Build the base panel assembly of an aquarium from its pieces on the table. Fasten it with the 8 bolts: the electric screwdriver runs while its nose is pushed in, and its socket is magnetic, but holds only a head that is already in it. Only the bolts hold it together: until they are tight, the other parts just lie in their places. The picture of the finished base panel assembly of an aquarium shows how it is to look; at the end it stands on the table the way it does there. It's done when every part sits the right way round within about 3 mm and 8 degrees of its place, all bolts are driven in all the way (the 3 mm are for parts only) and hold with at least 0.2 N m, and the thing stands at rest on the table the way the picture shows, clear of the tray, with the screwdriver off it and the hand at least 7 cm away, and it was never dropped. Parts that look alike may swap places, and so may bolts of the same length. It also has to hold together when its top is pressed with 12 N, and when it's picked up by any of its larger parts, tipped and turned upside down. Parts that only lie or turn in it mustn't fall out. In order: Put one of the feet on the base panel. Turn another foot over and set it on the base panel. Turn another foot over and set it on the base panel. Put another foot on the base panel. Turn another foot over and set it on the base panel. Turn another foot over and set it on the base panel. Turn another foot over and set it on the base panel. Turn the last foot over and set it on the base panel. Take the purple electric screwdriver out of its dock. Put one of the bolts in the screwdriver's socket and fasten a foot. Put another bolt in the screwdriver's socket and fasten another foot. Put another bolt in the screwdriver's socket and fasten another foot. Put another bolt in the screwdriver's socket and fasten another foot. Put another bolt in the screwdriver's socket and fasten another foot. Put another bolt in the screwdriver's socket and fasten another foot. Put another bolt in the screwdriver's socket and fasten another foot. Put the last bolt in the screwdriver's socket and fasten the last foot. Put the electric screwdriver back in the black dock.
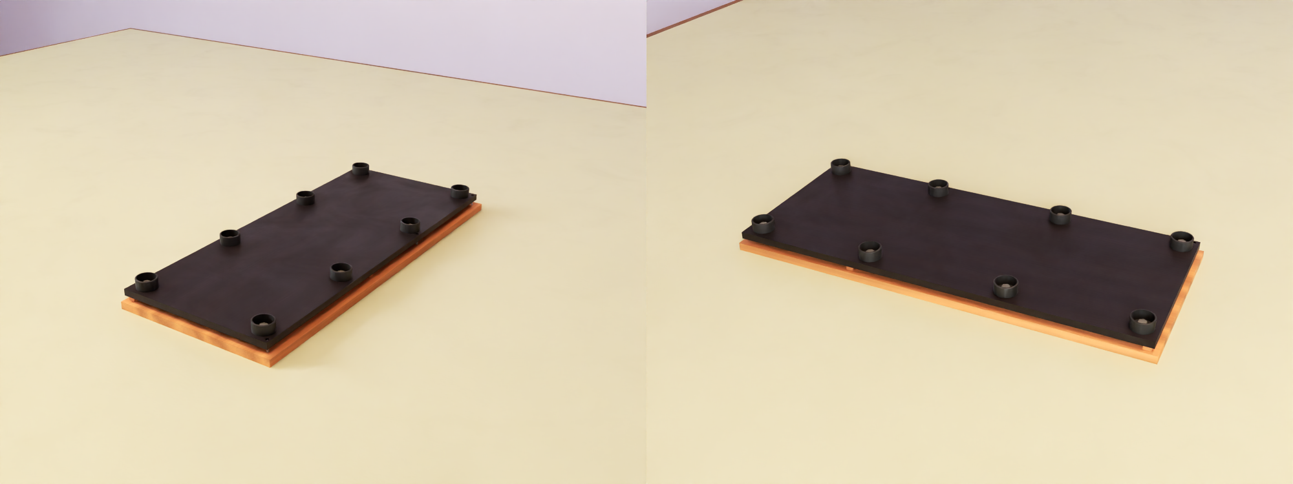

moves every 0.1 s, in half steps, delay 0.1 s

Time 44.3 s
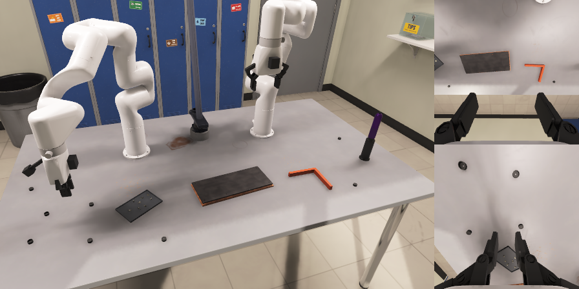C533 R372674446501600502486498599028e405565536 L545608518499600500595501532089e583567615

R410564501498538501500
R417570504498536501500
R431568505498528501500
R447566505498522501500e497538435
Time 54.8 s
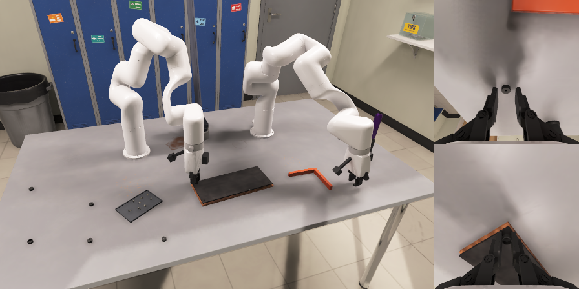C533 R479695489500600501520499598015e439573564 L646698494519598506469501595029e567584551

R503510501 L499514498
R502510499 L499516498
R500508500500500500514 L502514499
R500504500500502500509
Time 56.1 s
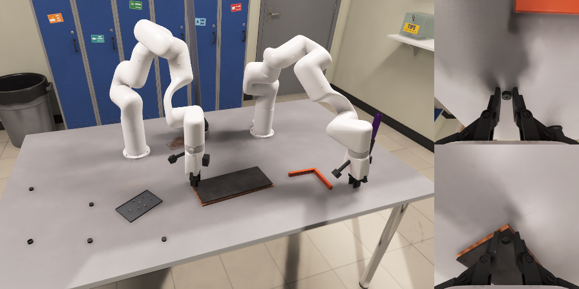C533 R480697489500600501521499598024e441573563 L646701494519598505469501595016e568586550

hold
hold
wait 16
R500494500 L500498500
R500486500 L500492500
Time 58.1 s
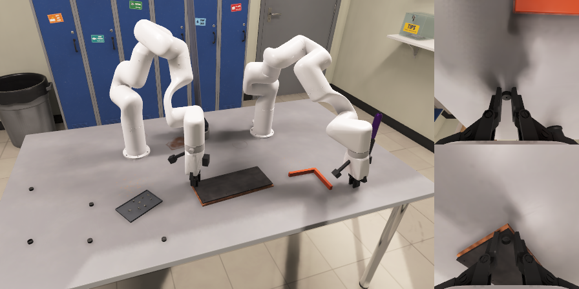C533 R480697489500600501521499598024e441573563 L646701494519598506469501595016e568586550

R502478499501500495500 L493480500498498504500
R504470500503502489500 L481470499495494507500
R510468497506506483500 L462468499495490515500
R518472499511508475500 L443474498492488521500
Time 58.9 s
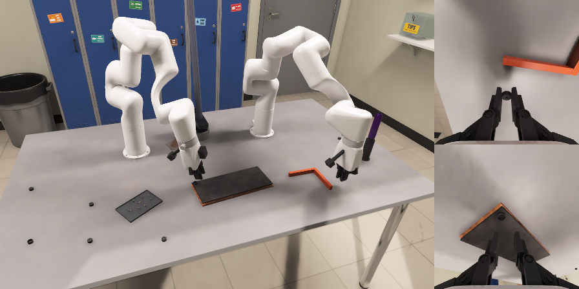C533 R484687489527596509526483595024e425566555 L628692494496600498455500589016e567578559

R521478497518510464500 L417480497492482535500
R522478499517508465500 L423480499492482535500
R521478497517508465500 L421480500493482536500
R521476497519508466500 L418480499496482537500
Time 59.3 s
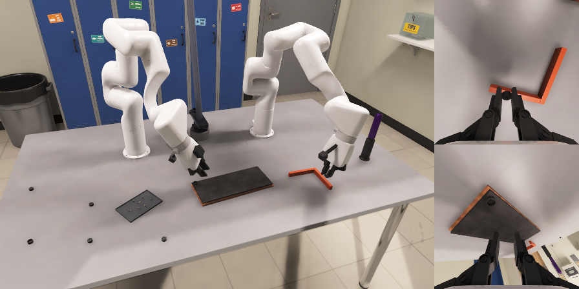C533 R489683488551584518525466590024e419565549 L612688494473596490445493583016e569573566

R520476495519508466500 L420478498495484535500
R521476497519508466500 L420480498495484535500
R519478496520508467500 L423480499498484536500
R520476495520506467500 L420480502501486537500
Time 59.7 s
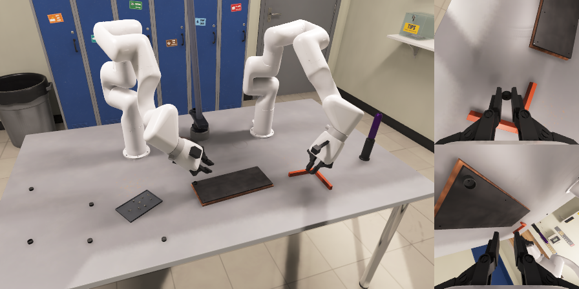C533 R493678487571566524520448583024e414565540 L595684493452586483438481576016e570571572

R520476498522506466500e454514434 L422478501501486537500
R519476496522506466500 L421478500501486537500
R519476496522504466500 L421480500501486537500
R519476496522504466500e451532429 L421480500502486538500
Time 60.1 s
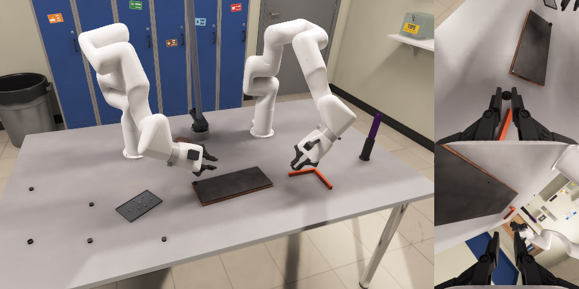C533 R497673487586543529509432573024e405567528 L578680493433571478438464570016e570570574

R520476498520504467500 L424480500502488538500
R520476498520504467500 L426478499503490537500
R519478496521502469500 L425480498503490537500e493504488
R523480500520500470500 L423480499504490539500
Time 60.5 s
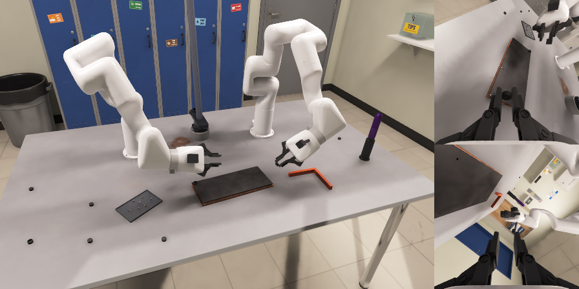C533 R501668486594517531494422562024e395575514 L562675493419552473444446563016e570570575

R531484505515500478500 L424480500504492539500
R535490508510500485500e499530463 L424478500504494539500
R536492509507500492500 L421478500504496539500
R526498508 L424478500506496538500
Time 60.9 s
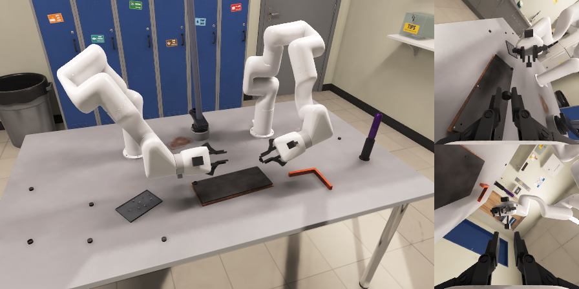C533 R507666487595500532482418555024e391584503 L546671493409529469458431559016e568571572

R515500505 L426478499505496536500
L425480498506496534500
L425486495504498527500
L434488490503500521500
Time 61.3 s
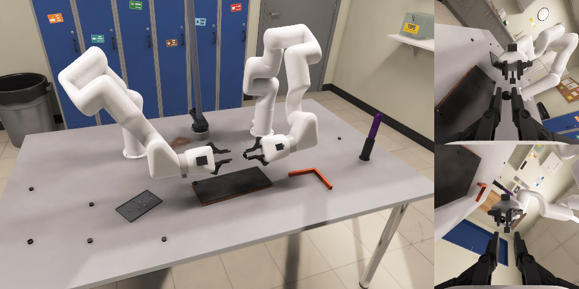C533 R510665488595499532481418554024e392585501 L530667493405507468476420555016e567573567

L451494492
L467498491500500504500
L481500495
R500500500
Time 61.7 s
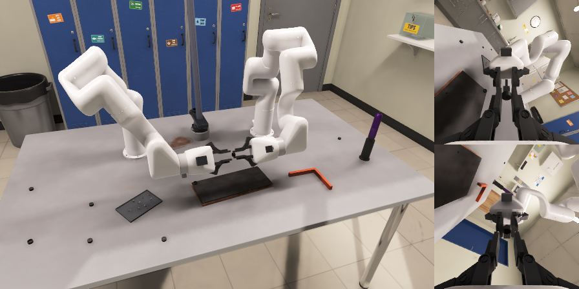C533 R510665488595499532481418554024e392585501 L520666491405500468482418554016e565574564

hold
hold
hold
L500500500
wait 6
R504500502
R507502505
R513502506
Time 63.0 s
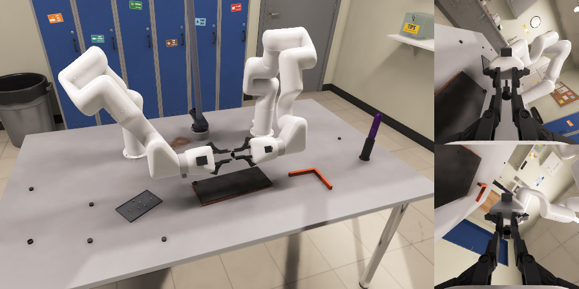C533 R510666488595500532482418554024e392585501 L520666491405501468482418554016e565574564

R513500506
R510500506
R507500505
R505500501
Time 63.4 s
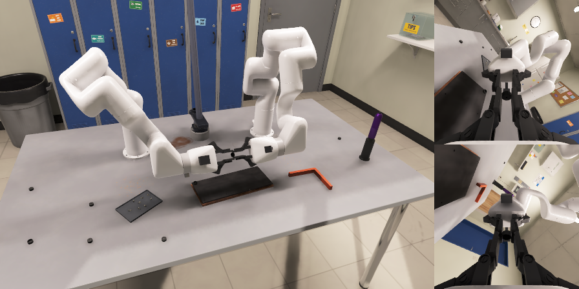C533 R513666489595499532481418554024e393586500 L520666491405501468482418554016e565574564

hold
hold
R501500502500500500485
hold
hold
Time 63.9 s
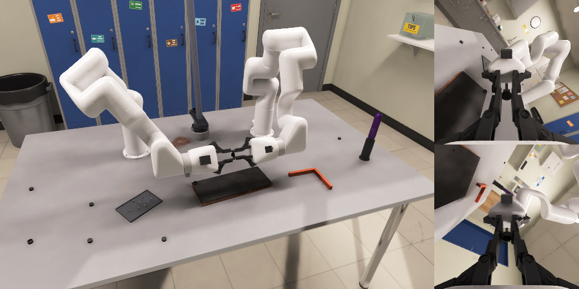C533 R513666489595499532482418554024e393586499 L520666491405501468481418554016e565574564

hold
L497500499
hold
hold
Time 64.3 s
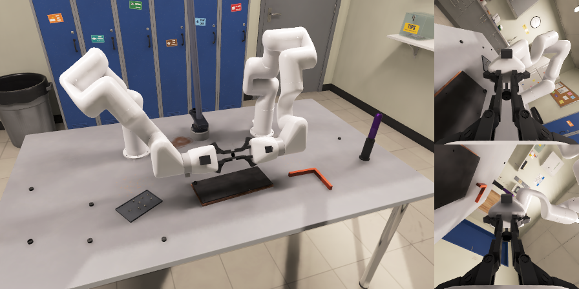C533 R513666489595499532482418554016e393586499 L520666491405501468481418554016e565574564

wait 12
L497500499500500500514
L497500499500500500510
hold
hold
hold
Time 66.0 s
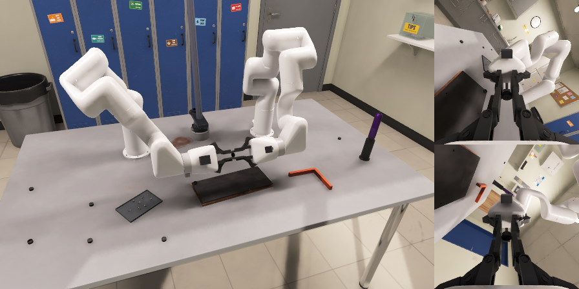C533 R513666489595499532482418554016e393586499 L520666491405501468482418554024e565574564

hold
R500498500 L500498500
R494498497 L505498501
R484500493498500501500 L517500506
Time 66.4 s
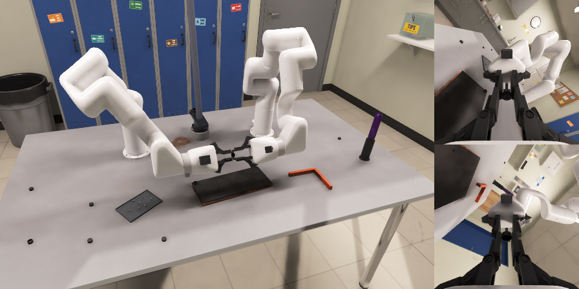C533 R513666489595499532482418554016e393586499 L520666491405501468482418554026e565574564

R472500488497500506500e497480523 L538504517500500496505
R469496486494500510500 L556506528502498492500
R472492484492502518500 L572510539504498486500
R478494485489502525500 L582514549505498481500
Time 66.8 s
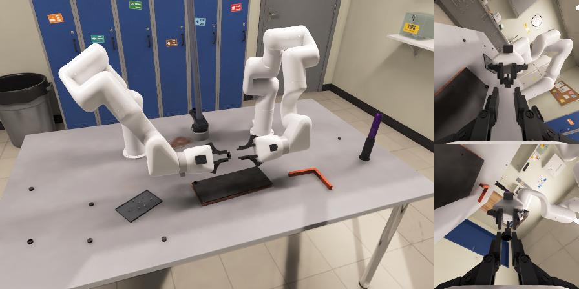C533 R508665487595504531485418556016e392582504 L527666494405503468479418553028e567573566

R486496485486502531500e544442583 L584518557505500476500
R488500484484502537500 L587520562505500474497
R490500487484502537500 L591520565507498473500
R487504486484504537500 L588518564507498473500
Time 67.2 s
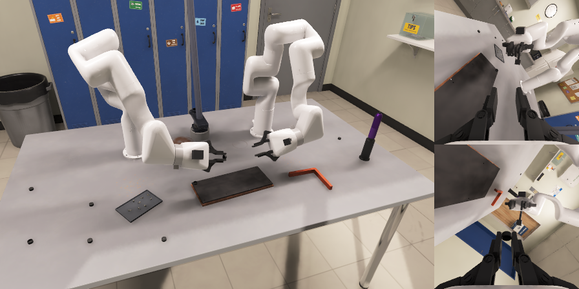C533 R505664484592527529503422563016e400571520 L544670506408519467466421550031e570569576

R489506485483504535500 L590518563507500473500
R491508484483504535500 L591518565507500473500
R490510483483504535500 L592520567509498472500
R489510485483502538500 L591520565509498472500
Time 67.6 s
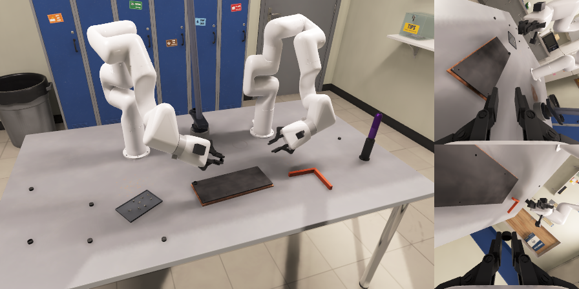C533 R502665481583552522523433571016e411565537 L563673519414537466450426546028e572566588

R488510484483502538500e537500552 L590520563507500473500
R488512484482504536500 L593520564507500473500
R487514482483504535500 L590518563507500473500
R489514485483504535500 L590516563507498473500
